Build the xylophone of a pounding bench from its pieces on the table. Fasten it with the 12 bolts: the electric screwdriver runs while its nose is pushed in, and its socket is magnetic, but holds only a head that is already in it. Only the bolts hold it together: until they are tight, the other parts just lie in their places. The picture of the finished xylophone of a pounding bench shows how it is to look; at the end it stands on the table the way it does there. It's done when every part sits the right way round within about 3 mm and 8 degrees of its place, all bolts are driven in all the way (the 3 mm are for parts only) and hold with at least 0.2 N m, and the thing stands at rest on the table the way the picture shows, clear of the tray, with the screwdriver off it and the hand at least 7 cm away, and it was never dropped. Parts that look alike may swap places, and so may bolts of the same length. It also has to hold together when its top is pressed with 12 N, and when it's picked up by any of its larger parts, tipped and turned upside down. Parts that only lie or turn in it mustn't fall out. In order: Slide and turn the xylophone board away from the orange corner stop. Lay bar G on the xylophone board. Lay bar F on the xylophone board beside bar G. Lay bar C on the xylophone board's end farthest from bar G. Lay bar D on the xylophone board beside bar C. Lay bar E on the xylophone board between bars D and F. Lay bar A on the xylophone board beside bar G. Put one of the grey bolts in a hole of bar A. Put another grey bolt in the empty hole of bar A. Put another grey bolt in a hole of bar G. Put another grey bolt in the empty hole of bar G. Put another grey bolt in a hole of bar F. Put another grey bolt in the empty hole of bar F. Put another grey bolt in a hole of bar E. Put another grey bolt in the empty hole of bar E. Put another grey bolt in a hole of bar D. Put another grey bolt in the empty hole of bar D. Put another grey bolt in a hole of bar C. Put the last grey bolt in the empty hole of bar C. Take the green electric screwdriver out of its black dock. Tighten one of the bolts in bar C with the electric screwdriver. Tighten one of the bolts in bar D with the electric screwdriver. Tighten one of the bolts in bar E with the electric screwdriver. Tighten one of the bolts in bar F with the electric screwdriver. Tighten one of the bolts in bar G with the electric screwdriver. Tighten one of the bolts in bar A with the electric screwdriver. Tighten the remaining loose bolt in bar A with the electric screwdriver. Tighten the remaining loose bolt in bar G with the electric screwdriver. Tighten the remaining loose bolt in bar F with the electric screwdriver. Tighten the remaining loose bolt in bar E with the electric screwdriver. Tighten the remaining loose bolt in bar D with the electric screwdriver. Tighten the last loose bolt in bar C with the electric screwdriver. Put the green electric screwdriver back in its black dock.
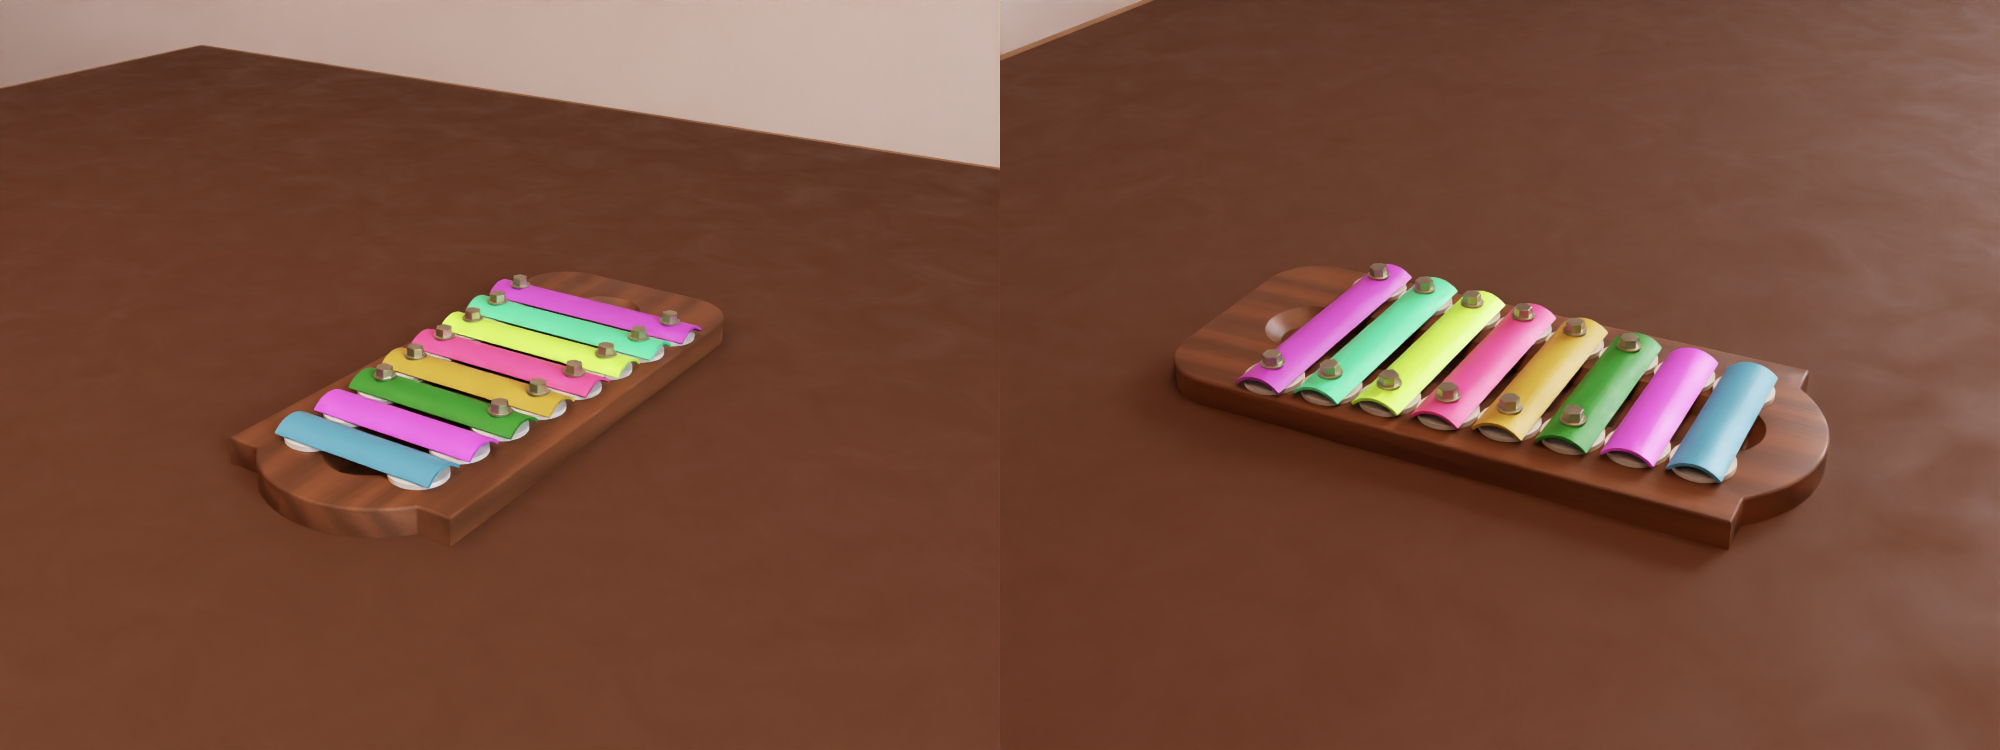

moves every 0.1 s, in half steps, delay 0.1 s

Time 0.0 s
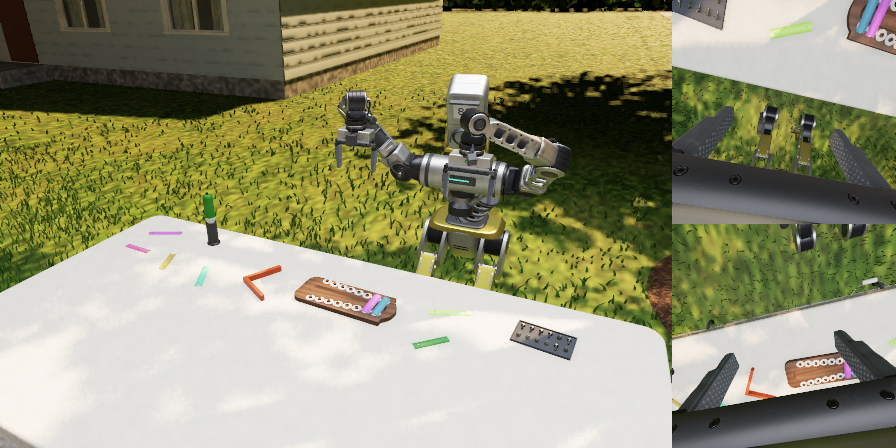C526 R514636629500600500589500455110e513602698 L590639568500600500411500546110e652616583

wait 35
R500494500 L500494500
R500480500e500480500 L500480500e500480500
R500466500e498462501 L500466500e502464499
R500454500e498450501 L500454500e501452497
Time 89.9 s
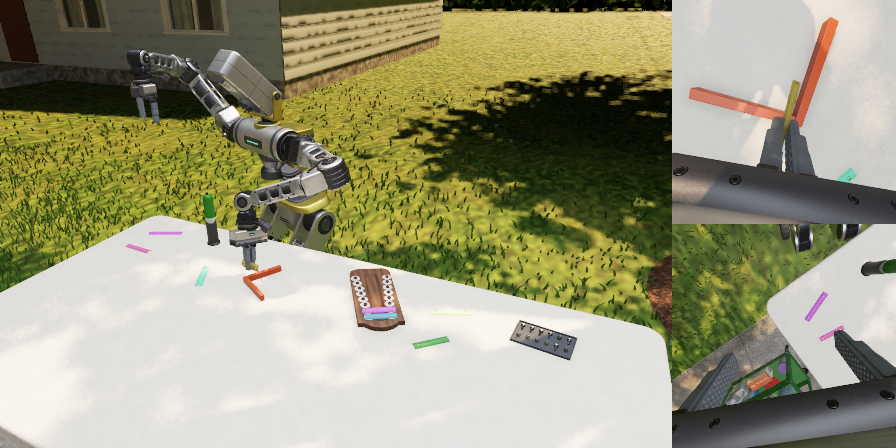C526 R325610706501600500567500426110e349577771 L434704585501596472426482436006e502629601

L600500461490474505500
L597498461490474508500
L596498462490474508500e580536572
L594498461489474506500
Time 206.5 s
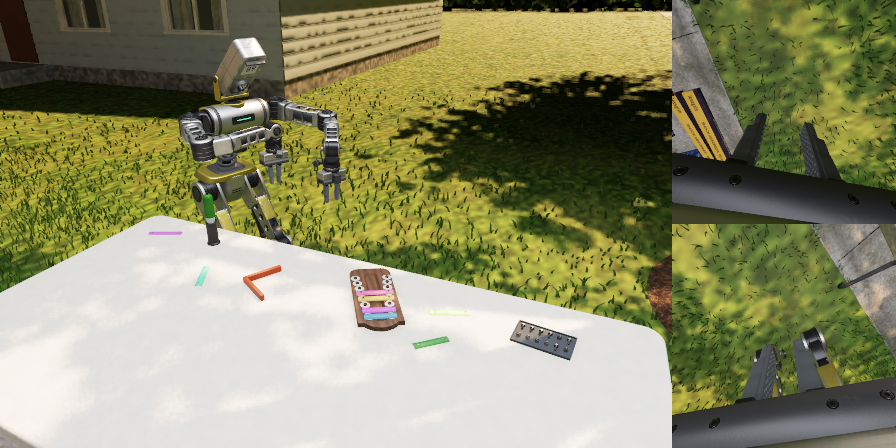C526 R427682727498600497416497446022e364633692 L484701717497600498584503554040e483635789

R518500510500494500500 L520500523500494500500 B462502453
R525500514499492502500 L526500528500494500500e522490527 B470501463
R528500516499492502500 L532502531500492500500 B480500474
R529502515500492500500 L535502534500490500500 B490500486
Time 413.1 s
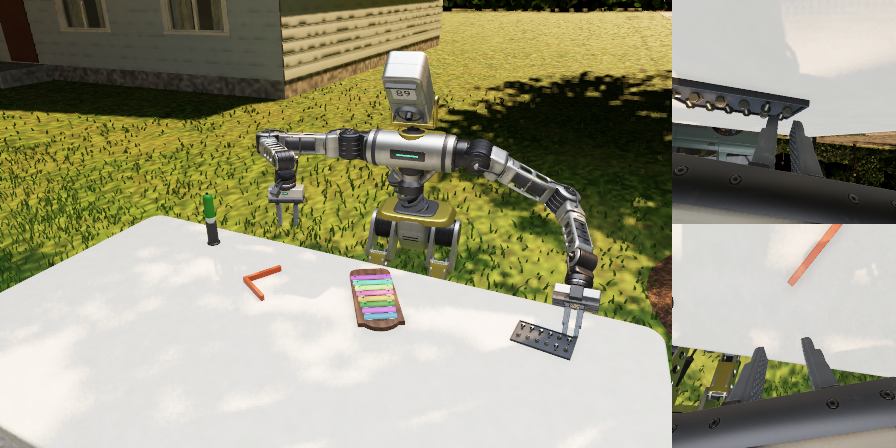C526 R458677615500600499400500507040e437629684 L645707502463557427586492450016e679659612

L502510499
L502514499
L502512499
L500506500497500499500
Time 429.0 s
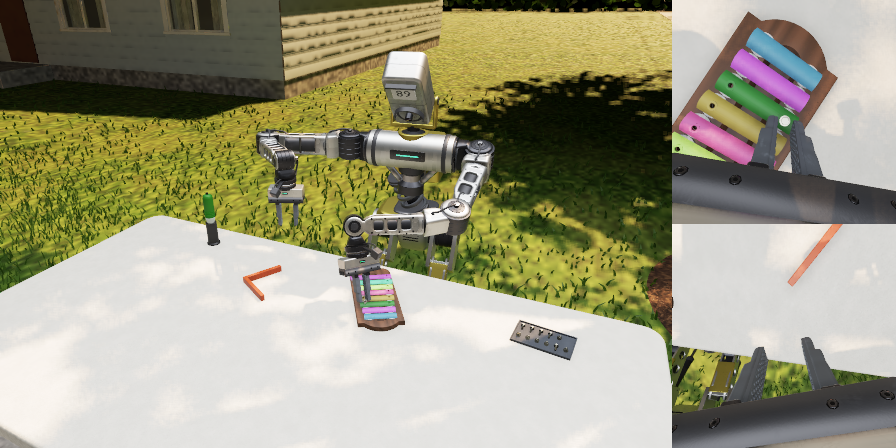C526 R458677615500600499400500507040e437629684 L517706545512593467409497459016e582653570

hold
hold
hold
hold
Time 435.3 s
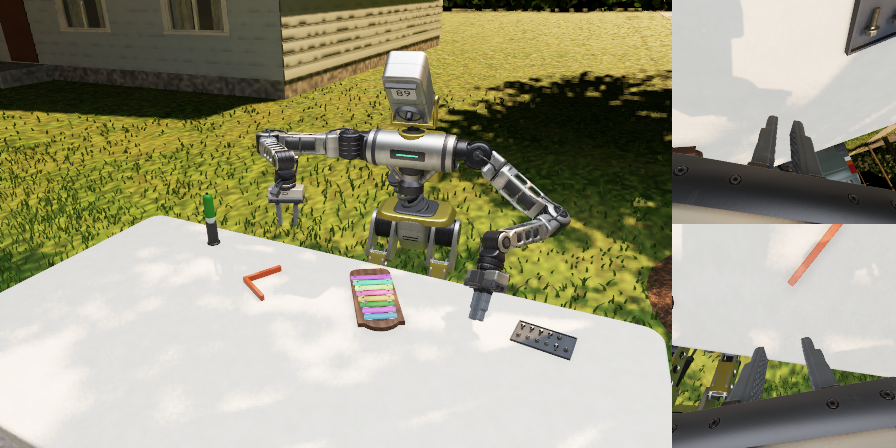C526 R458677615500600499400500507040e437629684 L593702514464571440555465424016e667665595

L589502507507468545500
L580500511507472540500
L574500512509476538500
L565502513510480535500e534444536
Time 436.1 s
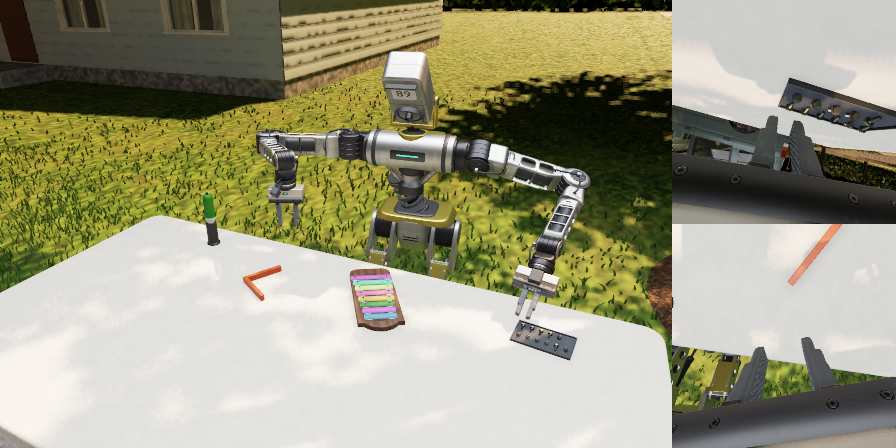C526 R458677615500600499400500507040e437629684 L621703518452557434584508446016e683646612

L504520500
L502512499
hold
hold
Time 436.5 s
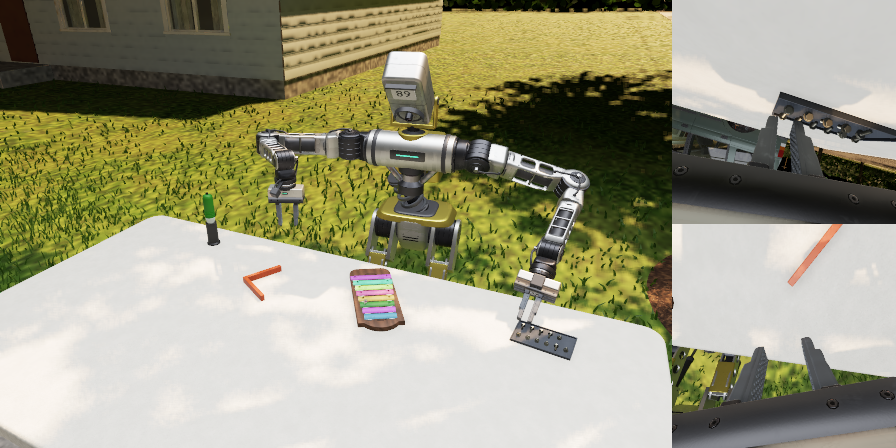C526 R458677615500600499400500507040e437629684 L622706518452557434584509447016e683647612

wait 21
L498506501
L498512501
L500514500
L497514499
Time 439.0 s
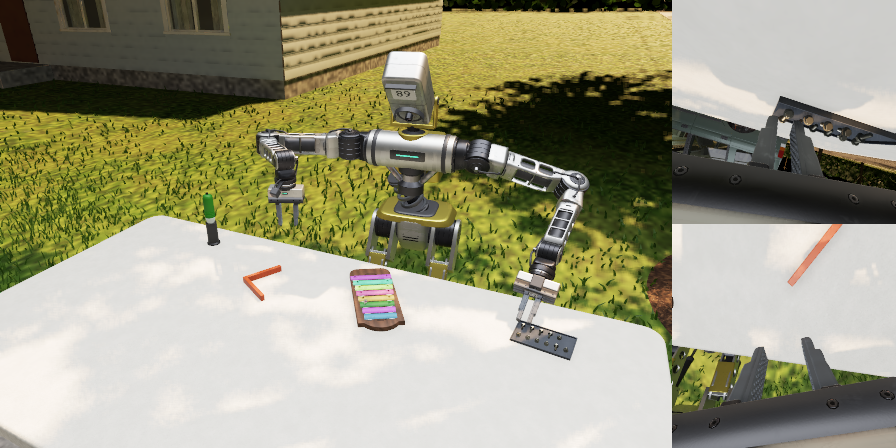C526 R458677615500600499400500507040e437629684 L621708519452557434584509447016e683649612

L497510499
L500504500
L501502502500500500500
hold
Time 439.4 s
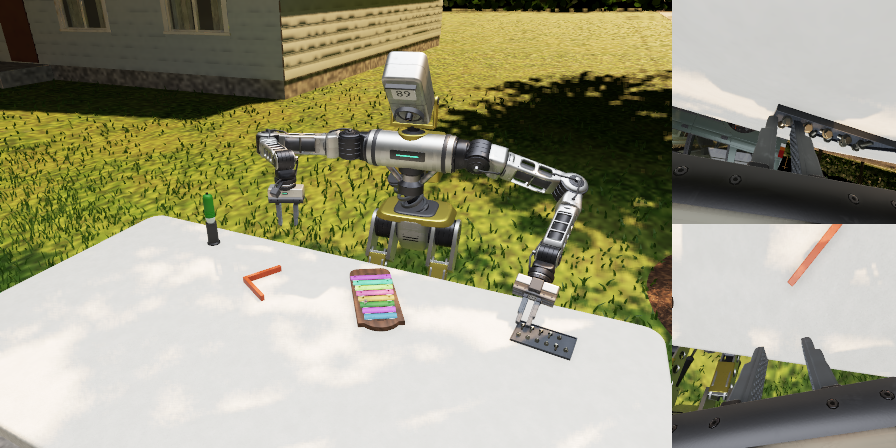C526 R458677615500600499400500507040e437629684 L621709518452557433584509447016e682650612

hold
L502502499500500500497
hold
L500502500500500500497
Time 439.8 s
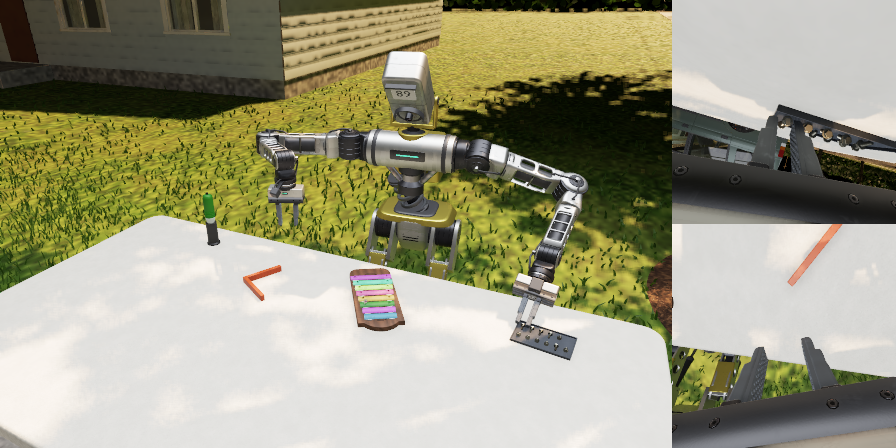C526 R458677615500600499400500507040e437629684 L621709518452557433584509447013e682649612

hold
L500500500500500500497
hold
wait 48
L500494500
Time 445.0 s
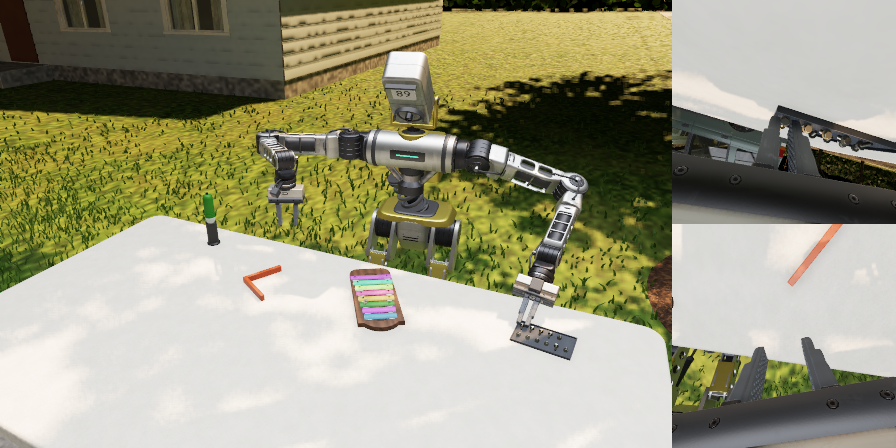C526 R458677615500600499400500507040e437629684 L621709519451556433584509447011e682650612

L501484502
L496474501502500499500
L490468502506500500500
L472474505515496500500
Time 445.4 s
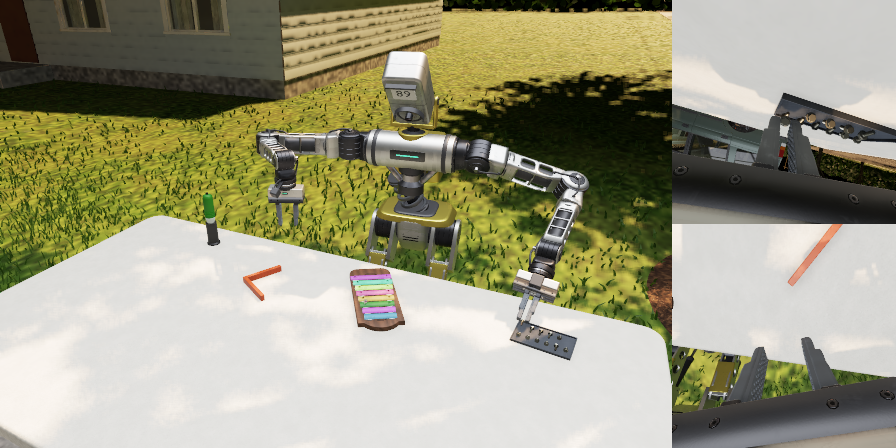C526 R458677615500600499400500507040e437629684 L620704519452558434584510447011e683648612

L445486513527492502500
L430492519536490503500e477536468
L425496522539488501500e461564466
L419498524539488501500
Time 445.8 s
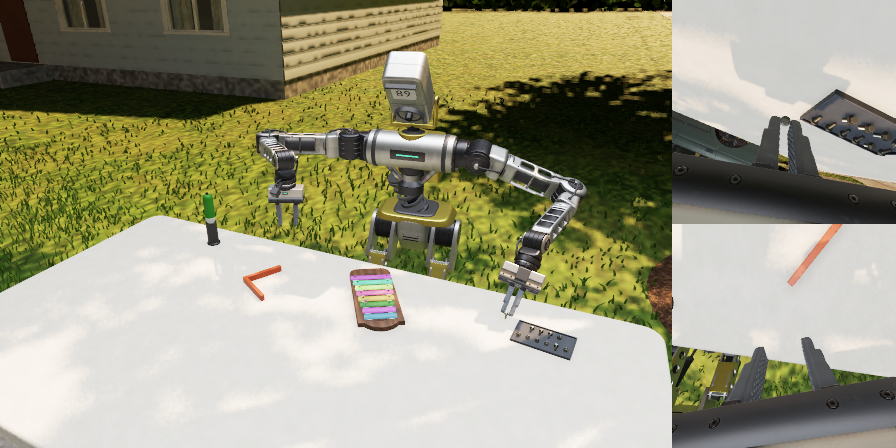C526 R458677615500600499400500507040e437628684 L606702522455572447588523458011e678657606

L409498526543486500500
L403498526545484499500
L397498528546482497500
L395500529547480494500
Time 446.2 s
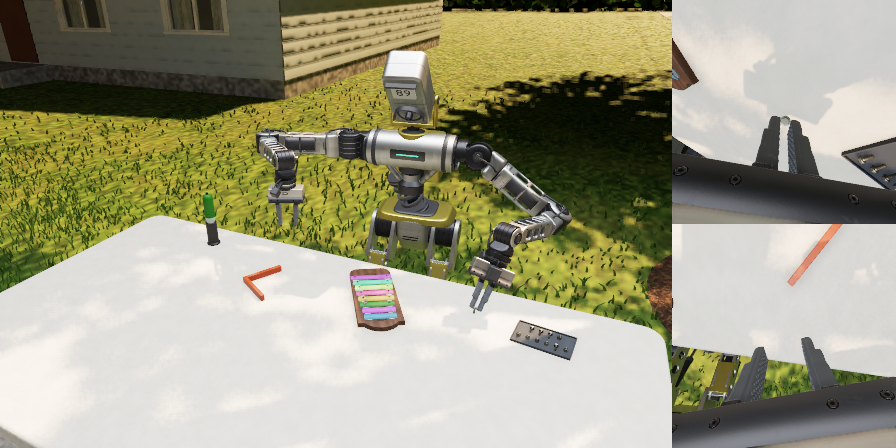C526 R458677615500600499400500507040e437628684 L585702528461587469592533478011e660670592

L397498528547480494500
L402496529546480492500
L402492529546478490500e374508445
L397490528547478488500e374490449
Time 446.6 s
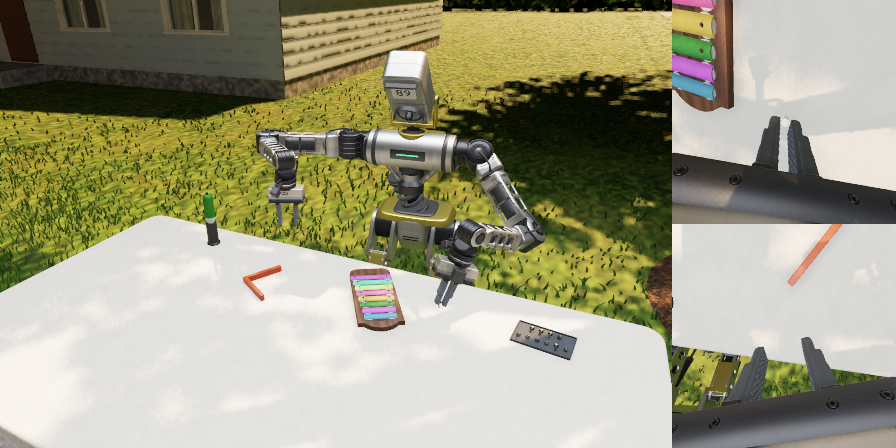C526 R458677615500600499400500507040e437629684 L563701535470595496595531506011e633674577

L396490531546480486500e387464450
L400492529543480483500e400448454
L412494527536480483500e408452468
L428494520529484486500e422458482
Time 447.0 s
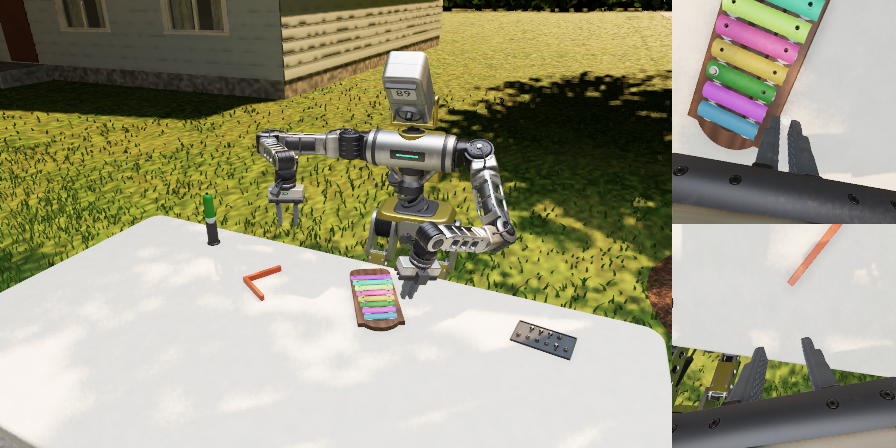C526 R458677615500600499400500507040e437629684 L541700541480595524595513528011e610665568

L455506512519490493500
L480520504507494497500
L494522500
L498516501
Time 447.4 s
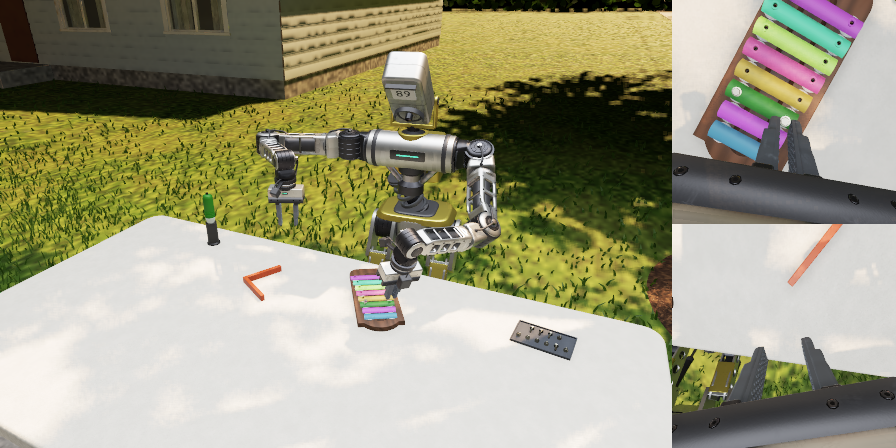C526 R458677615500600499400500507040e437629684 L534702543483593531594506534011e602662567

hold
hold
hold
hold
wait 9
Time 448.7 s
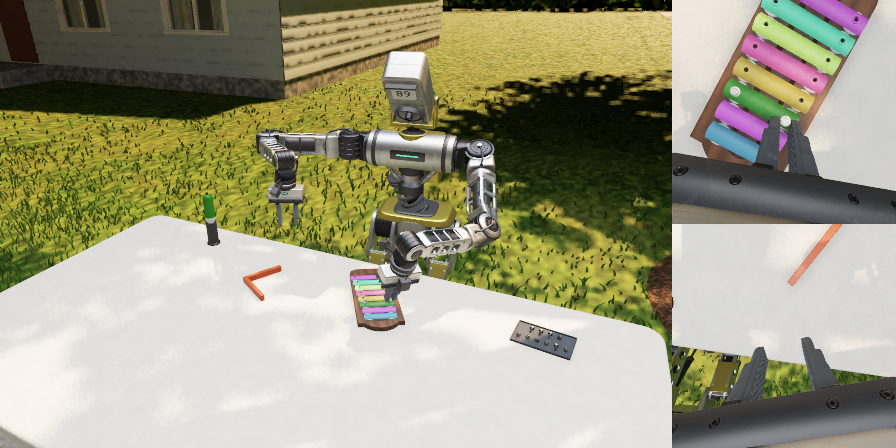C526 R458677615500600499400500507040e437629684 L534703543482594531594507533011e602663568

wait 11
L501502502501500502500
L503506503501500504500
L503506501
hold
L500502500
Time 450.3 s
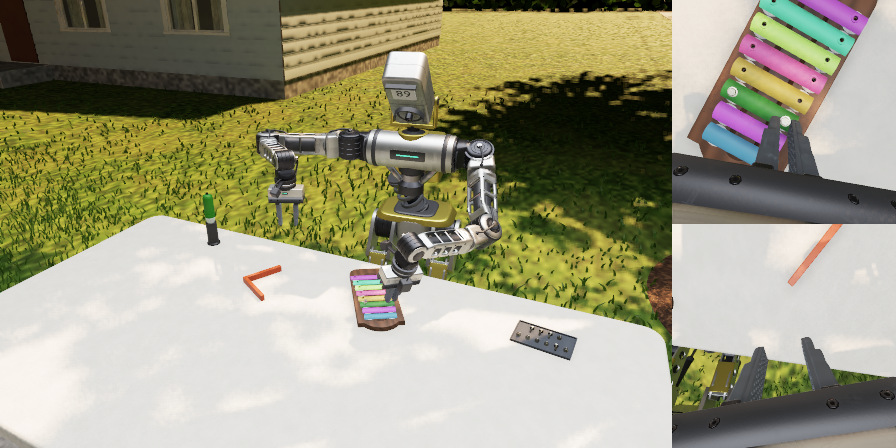C526 R458677615500600499400500507040e437629684 L535704543481593531594508534011e603664568

hold
L500504500
hold
L500504500
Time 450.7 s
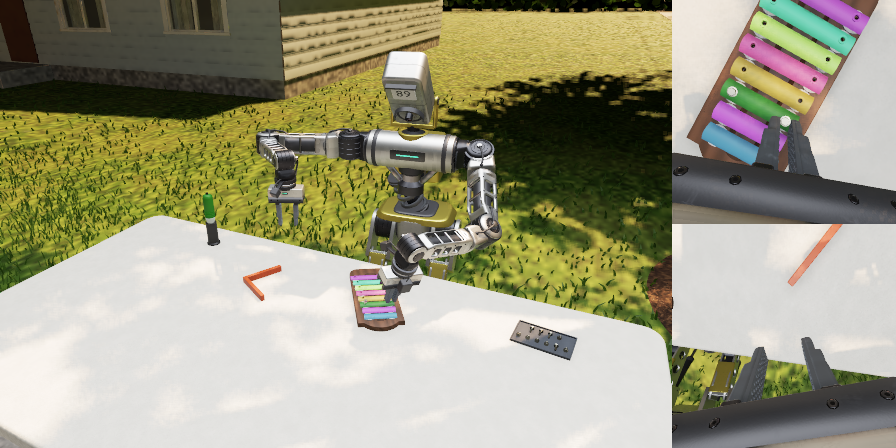C526 R458677615500600499400500507040e437629684 L535705543481593531594508534011e603664568

L503504501
L503506501
L502506499
hold
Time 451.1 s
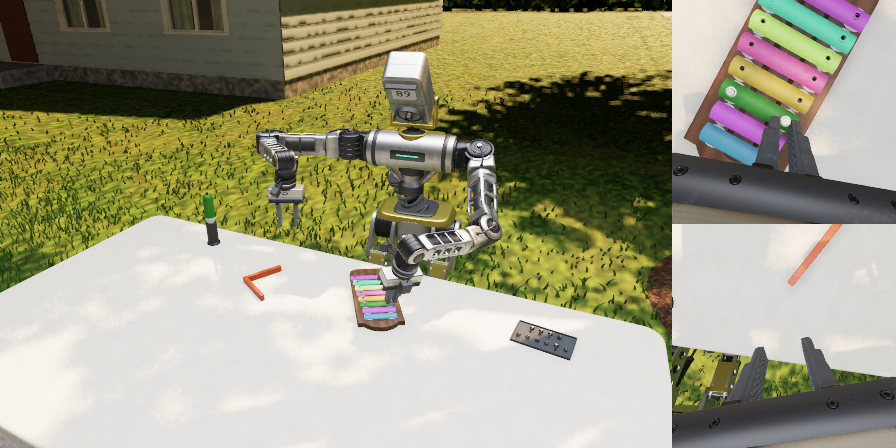C526 R458677615500600499400500507040e437629684 L535706543481593531594508534011e604664568

hold
hold
hold
hold
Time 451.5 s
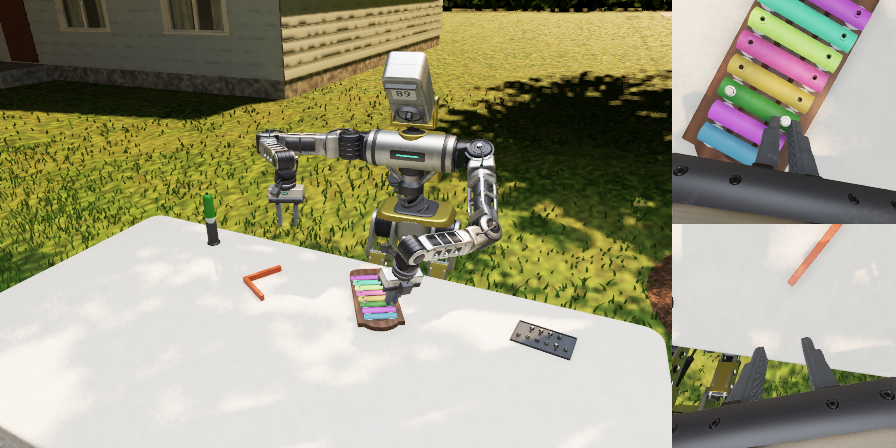C526 R458677615500600499400500507040e437629684 L535706543481593531594508534011e604664568

hold
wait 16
L500500500500500500505
hold
hold
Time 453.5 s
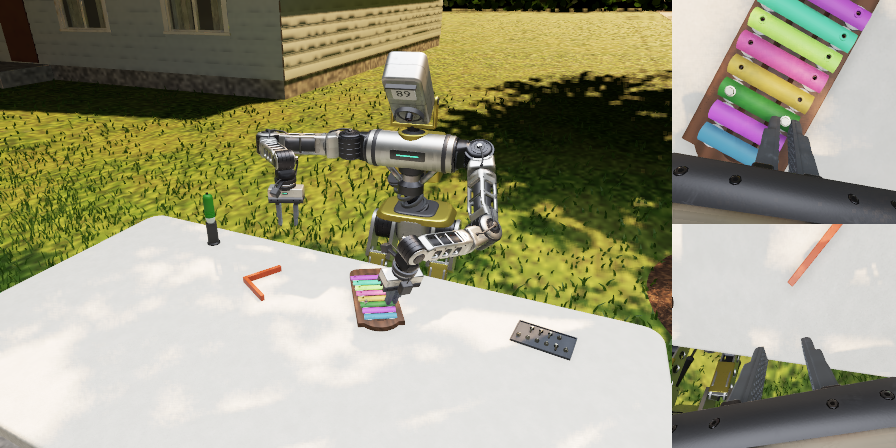C526 R458677615500600499400500507040e437629684 L535706543481593531594508534016e604664568

hold
hold
hold
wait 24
Le498506505
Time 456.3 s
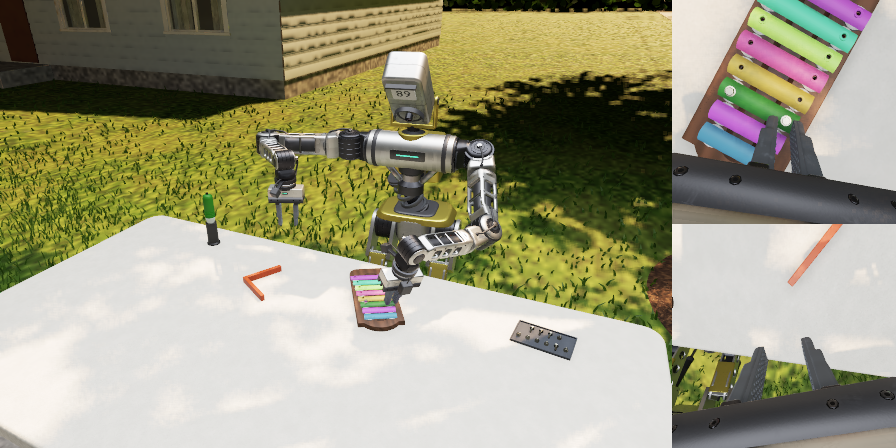C526 R458677615500600499400500507040e437629684 L535706543481593531594508534016e604664568

Le488516513
Le482524520
Le478524522
Le478524522
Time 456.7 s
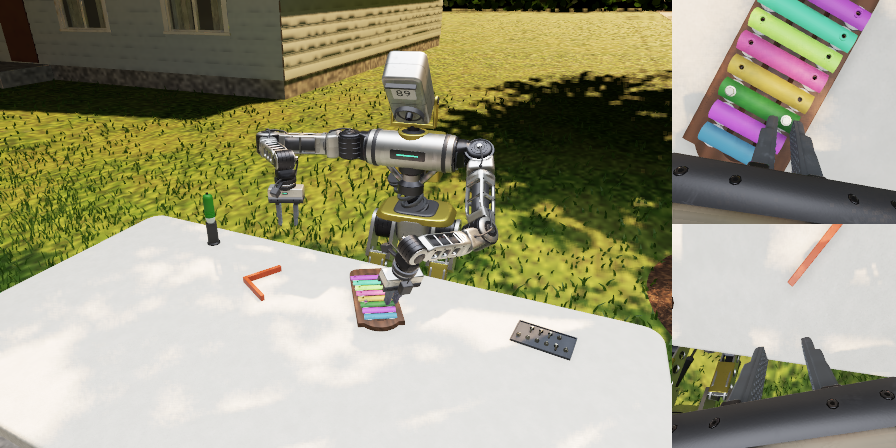C526 R458677615500600499400500507040e437629684 L535706543481593531594508534016e600669572

Le476522520
L500498500
L500494500e488506509
L500486500
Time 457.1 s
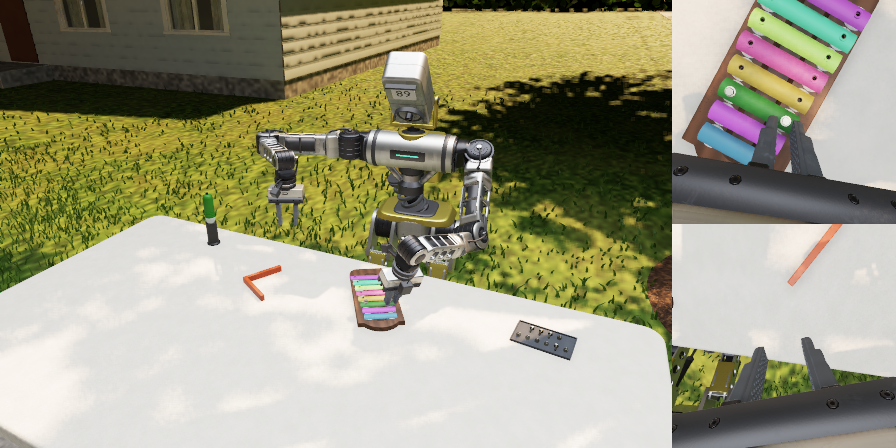C526 R458677615500600499400500507040e437629684 L535706543481593531594508534016e596672575

L501482502
L504476500498500501500
L510472498494502502500
L530480490488508507500
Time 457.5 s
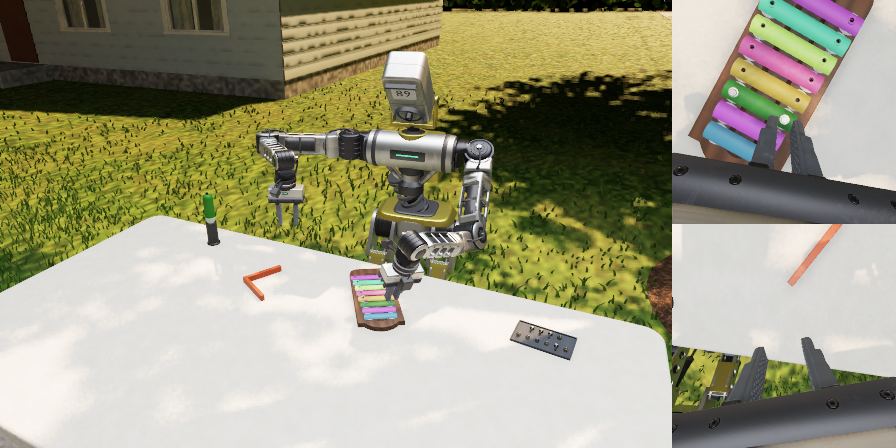C526 R458677615500600499400500507040e437629684 L536701543480593530594509533016e597671574

L557496481478514511500
L577506476469518514500
L587510470463522515500e597532522
L591510470460524514500
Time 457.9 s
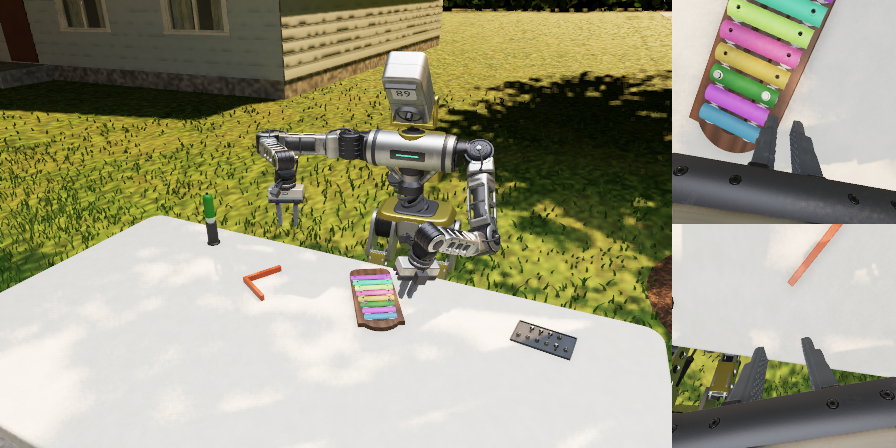C526 R458677615500600499400500507040e437629684 L549700539474596514595523519016e615677577

L594508471460524512500
L594506471459522510500
L595504468459522510500e605506548
L595502468458522508500
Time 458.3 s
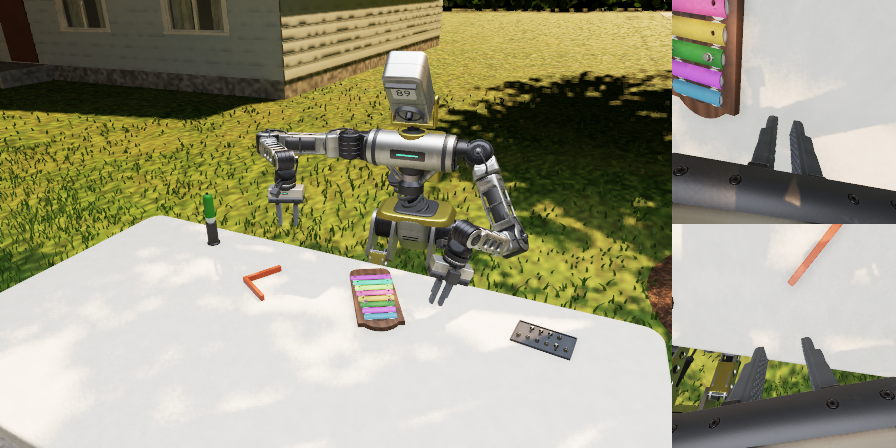C526 R458677615500600499400500507040e437628684 L570702532466593489594533493016e639680585

L595502468457522506500
L598502470457522504500
L600502471456520503500e587480573
L600500471455520501500
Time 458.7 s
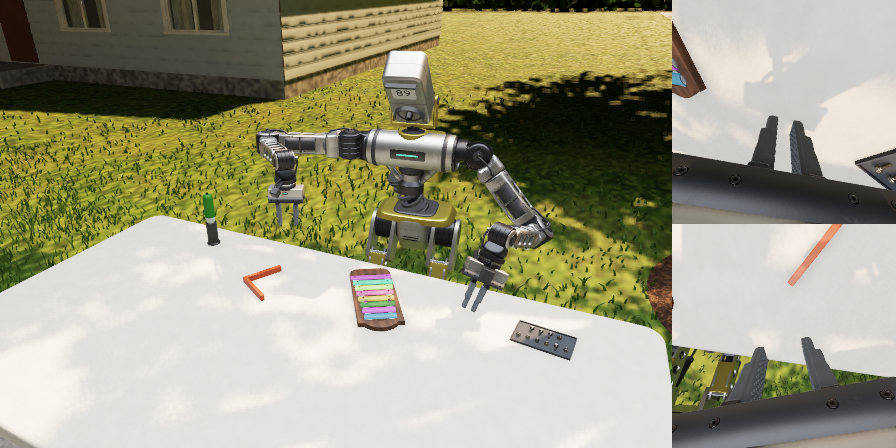C526 R458677615500600499400500507040e437628684 L592702525458584466589531467016e660677600

L598500471454518499500
L597500472454518497500
L597502472454516497500e529494566
L584502473459512495500
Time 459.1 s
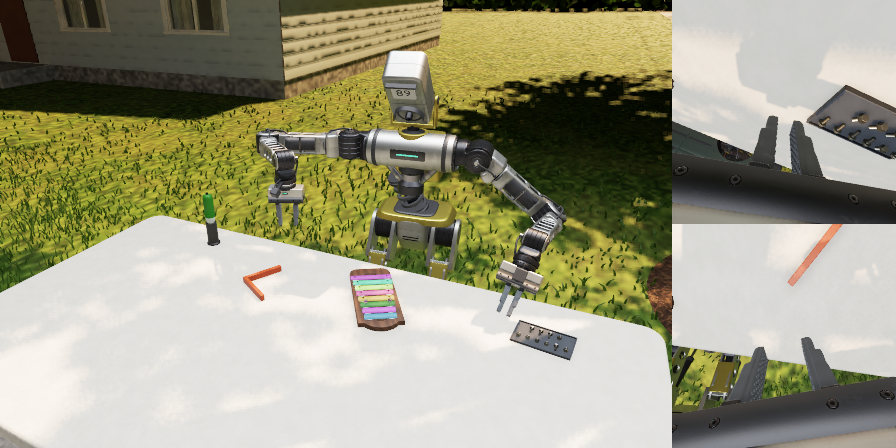C526 R458677615500600499400500507040e437628684 L613702519452569445583515446016e671673615

L567504480467508494500
L540512486479506496500
L517522495491502499500
L506524498
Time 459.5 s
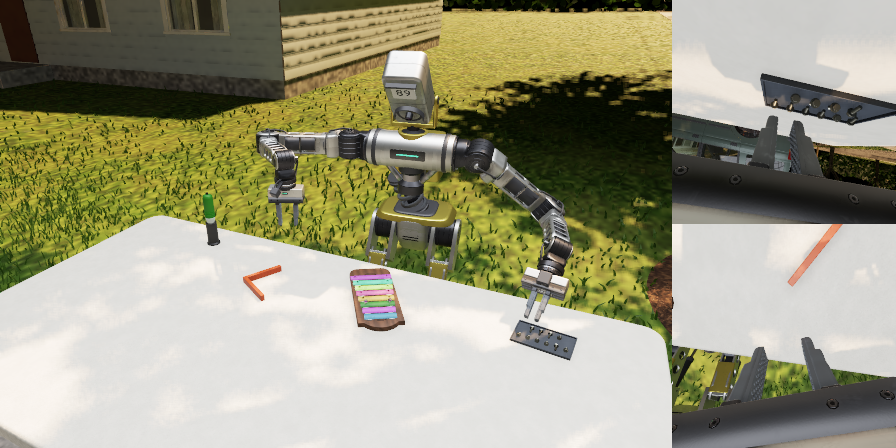C526 R458677615500600499400500507040e437628684 L626704515451558435580500440016e672674621

L500518500
L500508500
hold
hold
